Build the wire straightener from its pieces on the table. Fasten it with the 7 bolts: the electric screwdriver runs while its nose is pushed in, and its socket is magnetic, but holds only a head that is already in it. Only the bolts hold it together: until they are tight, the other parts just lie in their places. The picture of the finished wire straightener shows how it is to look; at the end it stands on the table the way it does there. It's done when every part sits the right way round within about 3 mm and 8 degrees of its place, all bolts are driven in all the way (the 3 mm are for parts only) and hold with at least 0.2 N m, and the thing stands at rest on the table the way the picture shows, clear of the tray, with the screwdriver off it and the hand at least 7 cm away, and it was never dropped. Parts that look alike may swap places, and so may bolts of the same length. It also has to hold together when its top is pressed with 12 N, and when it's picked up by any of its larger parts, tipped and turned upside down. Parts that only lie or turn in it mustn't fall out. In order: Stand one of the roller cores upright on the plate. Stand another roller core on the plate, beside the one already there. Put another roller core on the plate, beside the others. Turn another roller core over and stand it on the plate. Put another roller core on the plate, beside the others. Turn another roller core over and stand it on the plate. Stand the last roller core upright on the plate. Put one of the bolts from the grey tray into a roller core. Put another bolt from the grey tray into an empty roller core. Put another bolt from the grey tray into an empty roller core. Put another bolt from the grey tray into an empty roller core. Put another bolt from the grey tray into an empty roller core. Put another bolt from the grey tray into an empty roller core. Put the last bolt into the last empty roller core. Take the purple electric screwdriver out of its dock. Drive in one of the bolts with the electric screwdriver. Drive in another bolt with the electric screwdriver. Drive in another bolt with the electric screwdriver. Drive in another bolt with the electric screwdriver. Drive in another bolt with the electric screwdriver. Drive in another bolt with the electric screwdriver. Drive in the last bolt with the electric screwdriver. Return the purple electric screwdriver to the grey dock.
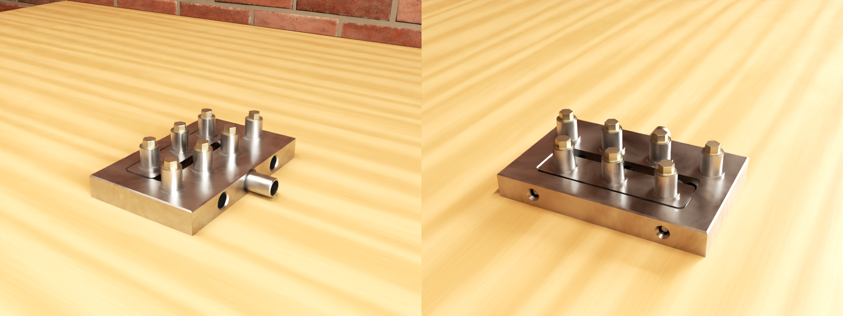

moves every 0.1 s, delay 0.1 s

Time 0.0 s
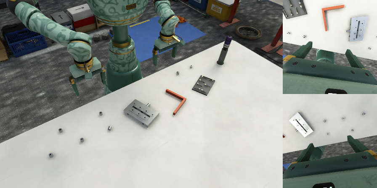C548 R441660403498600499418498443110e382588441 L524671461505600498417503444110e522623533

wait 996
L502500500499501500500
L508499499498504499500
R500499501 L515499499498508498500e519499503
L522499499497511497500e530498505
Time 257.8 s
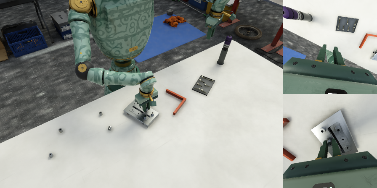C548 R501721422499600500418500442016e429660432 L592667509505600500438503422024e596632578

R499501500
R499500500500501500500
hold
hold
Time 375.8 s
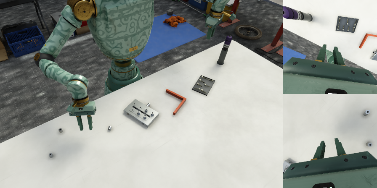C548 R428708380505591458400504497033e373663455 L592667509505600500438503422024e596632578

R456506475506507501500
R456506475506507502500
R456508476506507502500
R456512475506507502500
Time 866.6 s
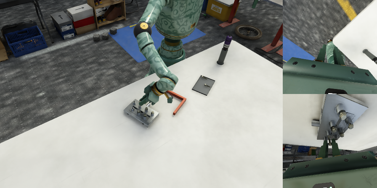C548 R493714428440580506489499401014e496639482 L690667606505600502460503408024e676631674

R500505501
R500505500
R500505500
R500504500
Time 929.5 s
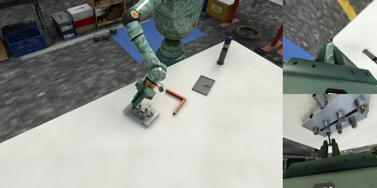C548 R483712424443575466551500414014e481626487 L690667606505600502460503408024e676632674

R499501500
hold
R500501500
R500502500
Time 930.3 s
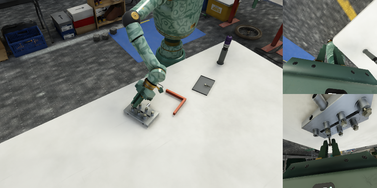C548 R482714424443575466551500414014e482627487 L690667606505600502460503408024e676632674

R500505501
R500505501
R500505500
R500505500
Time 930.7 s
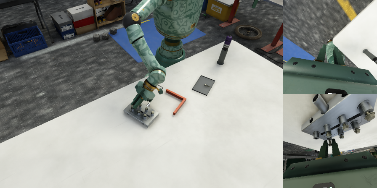C548 R482717424443575466551500414014e482629487 L690667606505600502460503408024e676632674

R500504500
R500503500
R500503500
hold
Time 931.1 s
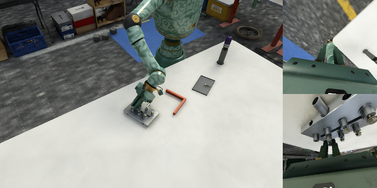C548 R482719424443575466551500414014e483631487 L690667606505600502460503408024e676632674

hold
R500500501
hold
R499500500
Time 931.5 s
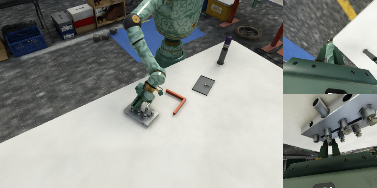C548 R482719424443575466551500414014e483631487 L690667606505600502460503408024e676632674

hold
hold
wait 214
R500500500500500501514
R500500500500500501511
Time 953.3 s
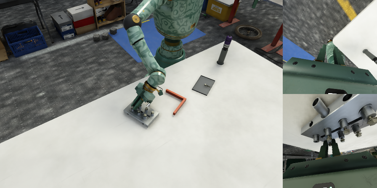C548 R482719424443575466551500414014e483631487 L690667606505600502460503408024e676632674

hold
hold
R500496501
R500487501
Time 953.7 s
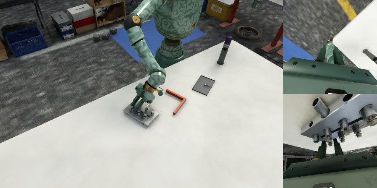C548 R482719424443574466551500414025e483632487 L690667606505600502460503409024e676632674

R506480503499501497500
R518476509497503492500
R529478514496505487500
R536484517496506484500
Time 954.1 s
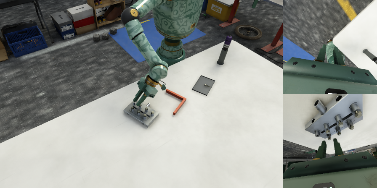C548 R488710426448578465548493413025e481624487 L690667606505600502460503408024e676632674

R539490518496506483500
R540493518496506483500
R540494518497507483500
R540495519498507482500
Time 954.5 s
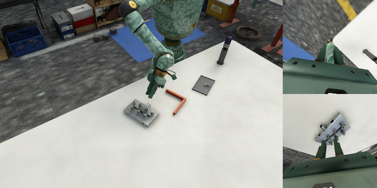C548 R505706434465586463537477410025e479615488 L690667606505600502460503408024e676632674

R541496519498507482500
R540498519498507483500
R540500519499507483500
R540500518499508482500
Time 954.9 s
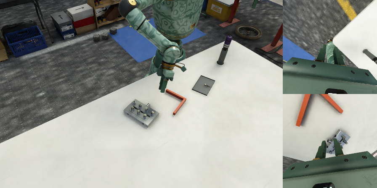C548 R523705443484592463519466408025e479613488 L690667606505600502460503408024e676632674

R540501518499508482500
R539501518500507482500
R539501518500507482500
R539501518501507483500
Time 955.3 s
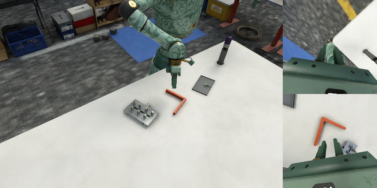C548 R541706450505593463498463407025e479615488 L690667606505600502460503409024e676632674

R539502518501507483500
R538503519502506483500
R539504520502506482500
R539505519502507483500
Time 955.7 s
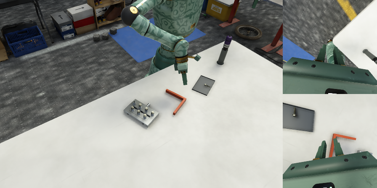C548 R558707458524590463479468408025e481621487 L690667606505600502460503408024e676632674

R540506519503507483500
R540507518504506482500
R539509518504506483500
R538512519504506483500
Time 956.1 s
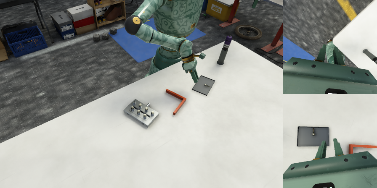C548 R577710466543583464463480409025e484634486 L690667606505600502460503408024e676632674

R537516518504505483500
R532522516504504485500
R524524512503503489500
R512521506
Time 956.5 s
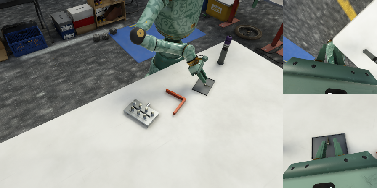C548 R592718474559573465453496412025e490651490 L690667606505600502460503408024e676632674

R503514501
R499506500500500500500
hold
hold
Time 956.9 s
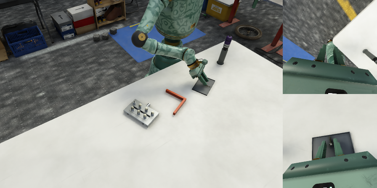C548 R594723475560572465452498412025e492657493 L690667606505600502460503409024e676632674

hold
hold
hold
R500500500
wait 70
R500502500
R500506500
R500508500
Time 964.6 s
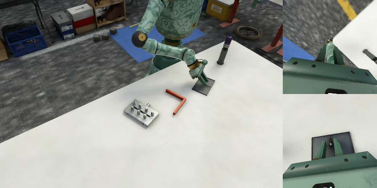C548 R594724474560572465452497412025e492658493 L690667606505600502460503408024e676632674

R500507500
R500505500
hold
hold
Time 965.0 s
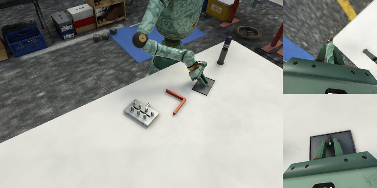C548 R594727474560572465452498412025e493659494 L690667606505600502460503408024e676632674

R500499500500500499476
hold
hold
hold
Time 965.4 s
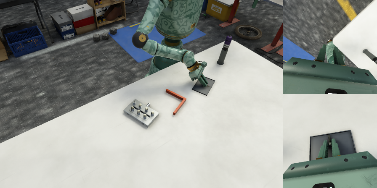C548 R594726474561571465452498412014e493659494 L690667606505600502460503408024e676632674

hold
R500497500
R500493500
R500492500
R499492500
R499494499
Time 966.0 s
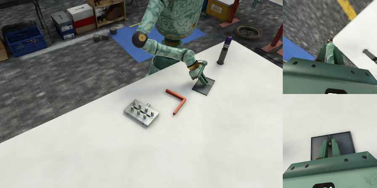C548 R594724474561571465452498412014e492658494 L690667606505600502460503408024e676632674

hold
hold
hold
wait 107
R499496500
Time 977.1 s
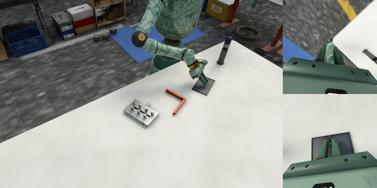C548 R594723474561571465452498412014e492657493 L690667606505600502460503408024e676632674

R498486500500500501500
R492477498501499503500
R480471493503499508500
R469470488504499512500
